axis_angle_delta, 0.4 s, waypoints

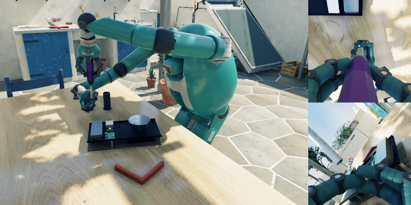R 576 -47 112, -1 100 3, 62 3 -78, 0, tips 0 -5 128, 12 4 130, -12 4 130. L 588 -11 273, -5 -29 -96, 92 -38 7, 23, tips 0 20 145, 12 -20 146, -12 -20 146. Base. Camera 892 1031 590, -48 -78 -39, -86 52 1

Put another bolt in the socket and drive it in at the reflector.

right position: 0.0 0.0 0.0; thumb: 0.0 0.2 -0.1; index: 0.0 -0.1 -0.1; middle: 0.0 -0.2 -0.1
left position: 0.1 0.3 -1.6; gripper: 0.8; thumb: 0.0 -1.4 -0.5; index: 0.0 1.0 -0.3; middle: 0.0 1.2 -0.4
base: 0.0 0.0 0.0
